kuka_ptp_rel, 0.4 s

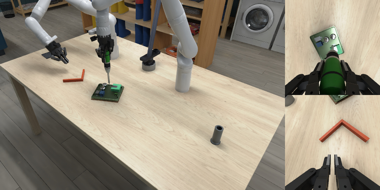R joints -56 58 -46 91 9 72 104, 427 -405 96, -25 59 -77, 97 12 -23, 8. L joints 31 26 -23 88 11 67 25, 383 -5 236, 0 -1 -100, -99 -16 0, 39. Camera 1102 898 831, -60 -52 -61, -66 75 0

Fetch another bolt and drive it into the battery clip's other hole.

R: PTP_REL {A1 -2.60, A2 -8.09, A3 6.58, A4 3.36, A5 6.35, A6 -5.35, A7 -5.16}
R: GRIP(9.0)
L: PTP_REL {A1 -0.21, A2 1.22, A3 0.41, A4 3.83, A5 0.74, A6 -4.94, A7 -0.41}
L: GRIP(29.7)
